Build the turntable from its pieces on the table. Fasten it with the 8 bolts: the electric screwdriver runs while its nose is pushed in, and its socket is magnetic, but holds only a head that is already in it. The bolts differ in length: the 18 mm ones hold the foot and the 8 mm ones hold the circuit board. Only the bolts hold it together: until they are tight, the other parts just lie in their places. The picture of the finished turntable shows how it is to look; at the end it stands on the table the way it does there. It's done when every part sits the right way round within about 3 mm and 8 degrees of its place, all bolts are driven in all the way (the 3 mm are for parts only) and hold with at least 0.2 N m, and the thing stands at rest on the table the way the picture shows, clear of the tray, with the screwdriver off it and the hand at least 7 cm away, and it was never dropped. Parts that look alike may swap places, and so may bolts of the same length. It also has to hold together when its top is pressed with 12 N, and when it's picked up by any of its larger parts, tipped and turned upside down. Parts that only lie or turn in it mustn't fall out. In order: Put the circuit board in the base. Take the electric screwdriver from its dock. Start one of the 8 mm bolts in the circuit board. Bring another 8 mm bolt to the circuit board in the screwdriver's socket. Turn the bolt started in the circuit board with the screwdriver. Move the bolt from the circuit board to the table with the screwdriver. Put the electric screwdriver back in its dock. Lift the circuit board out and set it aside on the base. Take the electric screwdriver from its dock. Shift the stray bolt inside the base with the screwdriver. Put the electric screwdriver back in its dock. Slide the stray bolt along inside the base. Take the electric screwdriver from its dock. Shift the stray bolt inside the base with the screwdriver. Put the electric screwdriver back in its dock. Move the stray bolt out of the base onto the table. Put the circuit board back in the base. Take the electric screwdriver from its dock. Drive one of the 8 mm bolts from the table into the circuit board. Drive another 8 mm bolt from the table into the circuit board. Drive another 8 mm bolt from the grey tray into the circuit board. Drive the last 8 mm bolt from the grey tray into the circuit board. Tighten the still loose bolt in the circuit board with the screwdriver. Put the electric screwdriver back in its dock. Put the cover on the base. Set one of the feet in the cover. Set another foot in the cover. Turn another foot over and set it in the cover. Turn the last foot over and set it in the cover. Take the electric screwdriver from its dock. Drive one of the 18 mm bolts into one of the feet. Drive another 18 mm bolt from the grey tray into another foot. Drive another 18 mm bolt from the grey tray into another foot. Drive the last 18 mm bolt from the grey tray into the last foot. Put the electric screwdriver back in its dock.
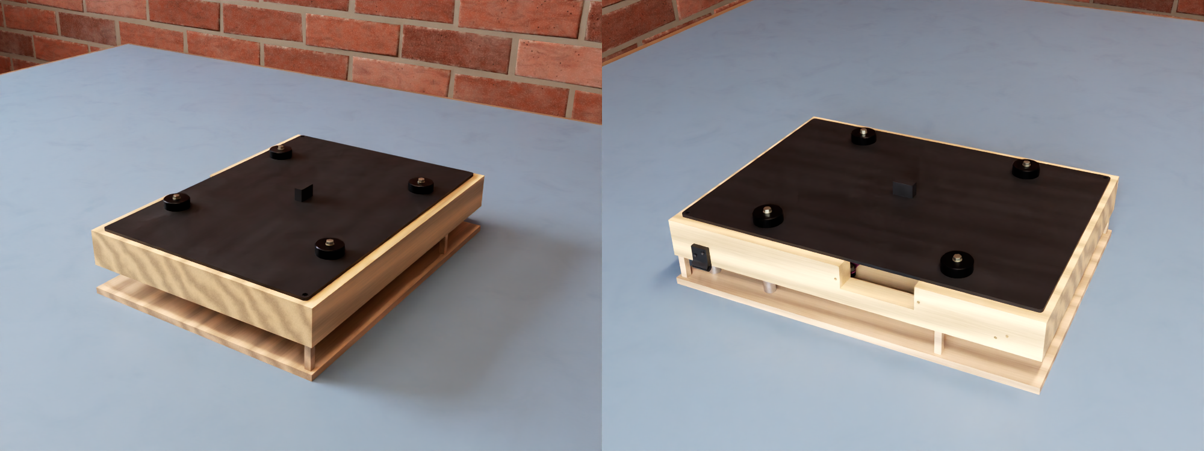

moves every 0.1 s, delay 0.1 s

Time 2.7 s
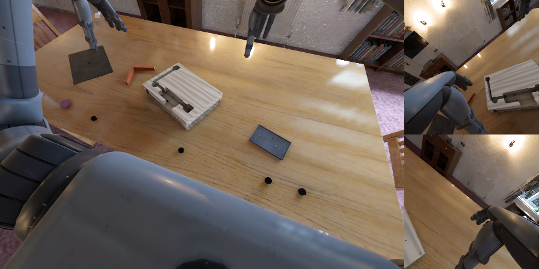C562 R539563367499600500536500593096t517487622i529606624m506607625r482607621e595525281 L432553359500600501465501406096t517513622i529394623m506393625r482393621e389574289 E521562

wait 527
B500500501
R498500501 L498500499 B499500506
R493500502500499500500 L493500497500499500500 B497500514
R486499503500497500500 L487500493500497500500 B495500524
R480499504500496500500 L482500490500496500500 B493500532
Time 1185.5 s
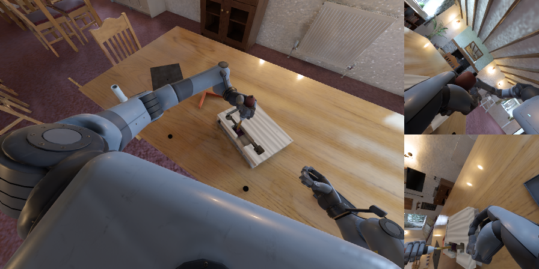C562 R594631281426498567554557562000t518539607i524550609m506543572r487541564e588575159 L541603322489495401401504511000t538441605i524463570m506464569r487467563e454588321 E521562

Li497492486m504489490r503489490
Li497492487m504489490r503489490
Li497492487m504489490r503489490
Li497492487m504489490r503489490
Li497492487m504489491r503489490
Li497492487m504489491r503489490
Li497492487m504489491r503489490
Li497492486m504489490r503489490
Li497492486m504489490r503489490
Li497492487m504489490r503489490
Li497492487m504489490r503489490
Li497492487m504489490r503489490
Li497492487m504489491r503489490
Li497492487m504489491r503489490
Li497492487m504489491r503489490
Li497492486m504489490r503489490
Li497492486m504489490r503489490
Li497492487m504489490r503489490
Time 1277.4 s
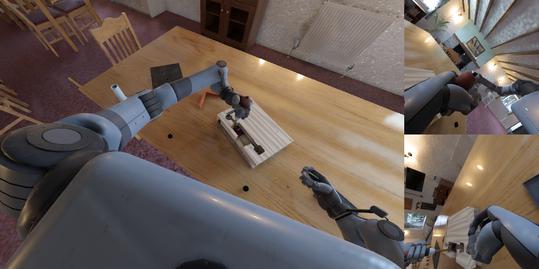C562 R594631280426499567554557562000t518539607i524550609m506543572r487541564e585578158 L537605324485497401401498515000t538441605i524463570m506464569r487467563e453587321 E521562

Li497492487m504489491r503489490
Li497492487m504489490r503489490
Li497492487m504489490r503489490
Li497492487m504489490r503489490
Li497492487m504489491r503489490
Li497492487m504489491r503489490
Li497492487m504489491r503489490
Li497492487m504489490r503489490
Li497492487m504489490r503489490
Li497492487m504489490r503489490
Li497492487m504489491r503489490
Li497492487m504489491r503489490
Li497492487m504489491r503489490
Li497492487m504489490r503489490
Li497492487m504489490r503489490
Li497492487m504489490r503489490
Li497492487m504489491r503489490
Li497492487m504489491r503489490
Li497492487m504489491r503489490
Li497492487m504489490r503489490
Li497492487m504489490r503489490
Li497492487m504489490r503489490
Li497492487m504489491r503489490
Li497492487m504489491r503489490
Li497492487m504489491r503489490
Li497492487m504489490r503489490
Li497492487m504489490r503489490
Li497492487m504489490r503489490
Li497492487m504489491r503489490
Li497492487m504489491r503489490
Li497492487m504489491r503489490
Li497492487m504489490r503489490
Li497492487m504489490r503489490
Li497492487m504489490r503489490
Li497492487m504489491r503489490
Li497492487m504489491r503489490
Li497492487m504489491r503489490
Li497492487m504489490r503489490
Li497492487m504489490r503489490
Li497492487m504489490r503489490
Li497492487m504489491r503489490
Li497492487m504489491r503489490
Li497492487m504489491r503489490
Li497492487m504489490r503489490
Li497492487m504489490r503489490
Li497492487m504489490r503489490
Li497492487m504489490r503489490
Li497492487m504489491r503489490
Li497492487m504489491r503489490
Li497492487m504489491r503489490
Li497492487m504489490r503489490
Li497492487m504489490r503489490
Li497492487m504489490r503489490
Li497492487m504489490r503489490
Li497492487m504489491r503489490
Li497492487m504489491r503489490
Li497492487m504489491r503489490
Li497492487m504489490r503489490
Li497492487m504489490r503489490
Li497492487m504489490r503489490
Li497492487m504489491r503489490
Li497492487m504489491r503489490
Li497492487m504489491r503489490
Li497492487m504489490r503489490
Li497492487m504489490r503489490
Li497492487m504489490r503489490
Li497492487m504489490r503489490
Li497492487m504489491r503489490
Li497492487m504489491r503489490
Li497492487m504489491r503489490
Li497492487m504489490r503489490
Li497492487m504489490r503489490
Li497492487m504489490r503489490
Li497492487m504489490r503489490
Li497492487m504489491r503489490
Li497492487m504489491r503489490
Li497492487m504489491r503489490
Li497492487m504489490r503489490
Li497492487m504489490r503489490
Li497492487m504489490r503489490
Li497492487m504489490r503489490
Li497492487m504489491r503489490
Li497492487m504489491r503489490
Li497492487m504489491r503489490
Li497492487m504489490r503489490
Li497492487m504489490r503489490
Li497492487m504489490r503489490
Li497492487m504489490r503489490
L501499500i497492487m504489491r503489490
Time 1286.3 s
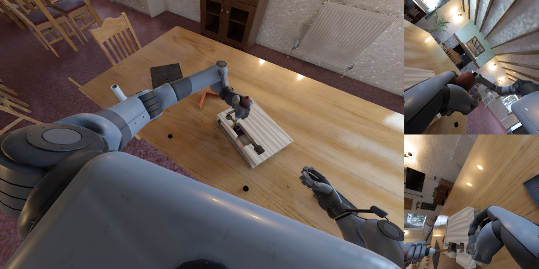C562 R594631280426499567554557562000t518539607i524550609m506543572r487541564e585578158 L537605324485497401401498515000t538441605i524463570m506464569r487467563e453587321 E521562

L502499500i497492487m504489491r503489490
Li497492487m504489491r503489490
L501500500i497492487m504489490r503489490
L501500500i497492487m504489490r503489490
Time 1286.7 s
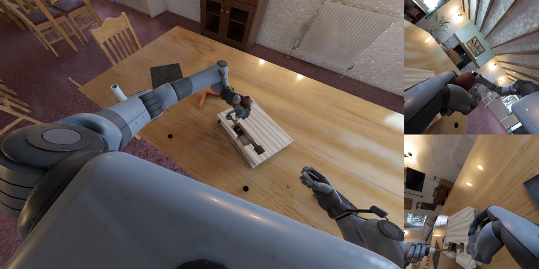C562 R594631280426499567554557562000t518539607i524550609m506543572r487541564e585578158 L537605324485497401401498515000t538441605i524463570m506464569r487467563e454587321 E521562

L501500500i497492487m504489490r503489490
Li497492487m504489490r503489490
L501500501i497492487m504489491r503489490
L502499501i497492487m504489491r503489490
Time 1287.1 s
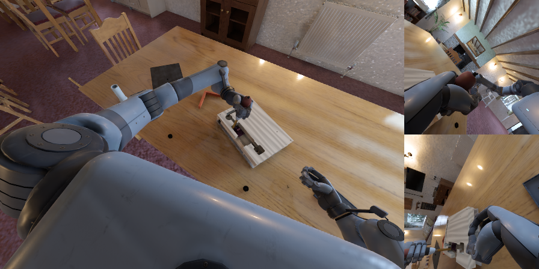C562 R594631280426499567554557562000t518539607i524550609m506543572r487541564e585578158 L538605324485497401401498515000t538441605i524463570m506464569r487467563e454587321 E521562

Li497492487m504489491r503489490
L501500501i497492487m504489490r503489490
Li497492487m504489490r503489490
Li497492487m504489490r503489490
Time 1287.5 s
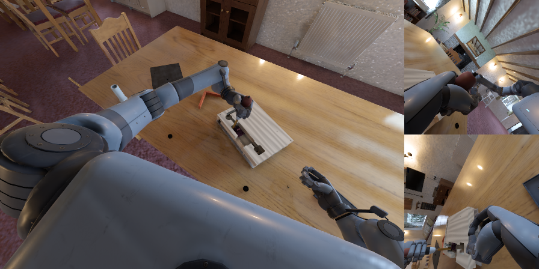C562 R594631280426499567554557562000t518539607i524550609m506543572r487541564e585578158 L538606325485497401401498515000t538441605i524463570m506464569r487467563e455587321 E521562

L499498499500500499500i497492487m504489490r503489490
Li497492487m504489491r503489490
Li497492487m504489491r503489490
Li497492487m504489491r503489490
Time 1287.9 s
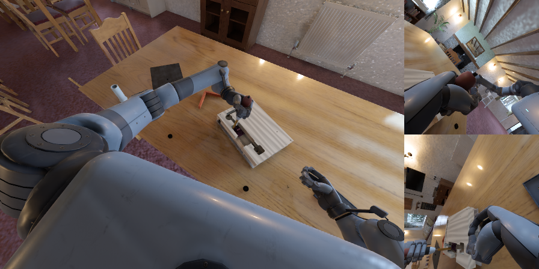C562 R594631280426499567554557562000t518539607i524550609m506543572r487541564e585578158 L538605324485496401401499515000t538441605i524463570m506464569r487467563e455587321 E521562

Li497492486m504489490r503489490
Li497492486m504489490r503489490
Li497492487m504489490r503489490
Li497492487m504489491r503489490
Li497492487m504489491r503489490
Li497492487m504489491r503489491
Li497492487m504489490r503489490
Li497492486m504489490r503489490
Li497492486m504489490r503489490
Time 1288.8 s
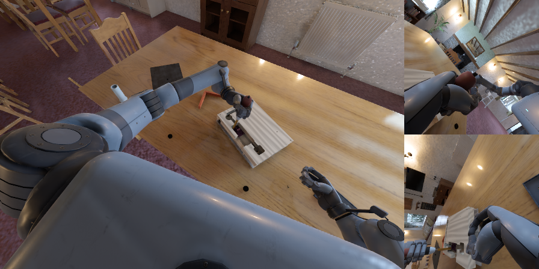C562 R594631280426499567554557562000t518539607i524550609m506543572r487541564e585578158 L538605324485496401401499515000t538441605i524463570m506464569r487467563e455587321 E521562

Li497492487m504489490r503489490
Li497492487m504489491r503489490
Li497492487m504489491r503489490
Li497492487m504489491r503489490
Li497492486m504489490r503489490
Li497492486m504489490r503489490
Li497492487m504489490r503489490
Li497492487m504489490r503489490
Li497492487m504489490r503489490
Li497492487m504489490r503489490
Li497492487m504489491r503489490
Li497492487m504489491r503489490
Li497492487m504489491r503489490
Li497492486m504489490r503489490
Li497492486m504489490r503489490
Li497492487m504489490r503489490
Li497492487m504489490r503489490
Li497492487m504489491r503489490
Li497492487m504489491r503489490
Li497492487m504489491r503489490
Li497492486m504489490r503489490
Li497492486m504489490r503489490
Li497492487m504489490r503489490
Li497492487m504489490r503489490
Li497492487m504489490r503489490
Li497492487m504489490r503489490
Li497492487m504489491r503489490
Li497492487m504489491r503489490
Li497492487m504489491r503489490
Li497492486m504489490r503489490
Li497492486m504489490r503489490
Li497492487m504489490r503489490
Li497492487m504489490r503489490
Li497492487m504489491r503489490
Li497492487m504489491r503489490
Li497492487m504489491r503489490
Li497492486m504489490r503489490
Li497492486m504489490r503489490
Li497492487m504489490r503489490
Li497492487m504489490r503489490
Li497492487m504489490r503489490
Li497492487m504489490r503489490
Li497492487m504489491r503489490
Li497492487m504489491r503489490
Li497492487m504489491r503489490
Li497492486m504489490r503489490
Li497492486m504489490r503489490
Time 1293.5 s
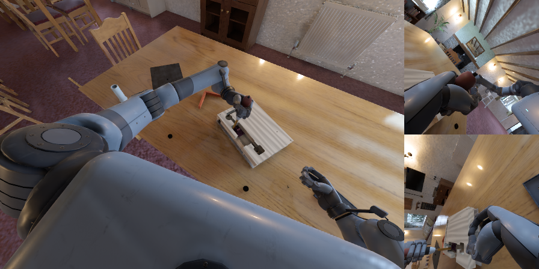C562 R594631280426499567554557562000t518539607i524550609m506543572r487541564e585578158 L538605324485496401401499515000t538441605i524463570m506464569r487467563e455587321 E521562

Li497492487m504489490r503489490
Li497492487m504489490r503489490
Li497492487m504489490r503489490
Li497492487m504489491r503489490
Li497492487m504489491r503489490
Li497492487m504489491r503489490
Li497492486m504489490r503489490
Li497492486m504489490r503489490
Li497492487m504489490r503489490
Li497492487m504489490r503489490
Li497492487m504489490r503489490
Li497492487m504489491r503489490
Li497492487m504489491r503489490
Li497492487m504489491r503489490
Li497492486m504489490r503489490
Li497492486m504489490r503489490
Li497492487m504489490r503489490
Li497492487m504489490r503489490
Li497492487m504489490r503489490
Li497492487m504489490r503489490
Li497492487m504489491r503489490
Li497492487m504489491r503489490
Li497492487m504489491r503489490
Li497492486m504489490r503489490
Li497492486m504489490r503489490
Li497492487m504489490r503489490
Li497492487m504489490r503489490
Li497492487m504489490r503489490
Li497492487m504489490r503489490
Li497492487m504489491r503489490
Li497492487m504489491r503489490
Li497492487m504489491r503489490
Li497492486m504489490r503489490
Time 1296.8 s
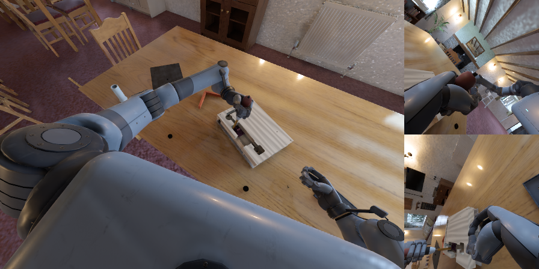C562 R594631280426499567554557562000t518539607i524550609m506543572r487541564e585578158 L538605324485496401401499515000t538441605i524463570m506464569r487467563e455587321 E521562

Li497492486m504489490r503489490
Li497492487m504489490r503489490
Li497492487m504489490r503489490
Li497492487m504489490r503489490
Li497492487m504489491r503489490
Li497492487m504489491r503489490
Li497492487m504489491r503489490
L500497499i497492486m504489490r503489490
L500495497i497492486m504489490r503489490
L500495496i497492487m504489490r503489490
L500495496i497492487m504489490r503489490
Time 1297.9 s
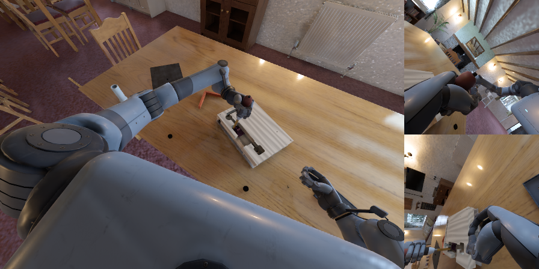C562 R594631280426499567554557562000t518539607i524550609m506543572r487541564e585578158 L538604323485496401401499515000t538441605i524463570m506464569r487467563e454587321 E521562

L500495496i497492487m504489490r503489490e496497502
Li497492487m504489490r503489490
L500498499i497492487m504489491r503489490
Li497492487m504489491r503489490
